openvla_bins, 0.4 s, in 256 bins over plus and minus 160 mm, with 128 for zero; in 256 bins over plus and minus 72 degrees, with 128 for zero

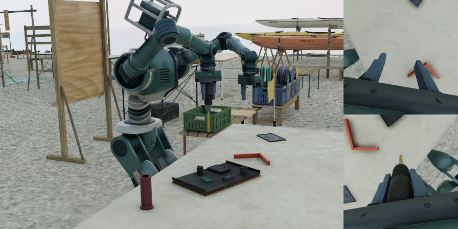R 166 -78 1965, 3 98 21, -95 9 -30, 36. L 387 -79 2180, 2 98 21, 64 15 -75, 58. Base. Camera 1379, -3 -98 -20

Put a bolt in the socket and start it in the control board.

128 128 128 128 128 128 1 128 128 128 128 128 128 134 128 167 128
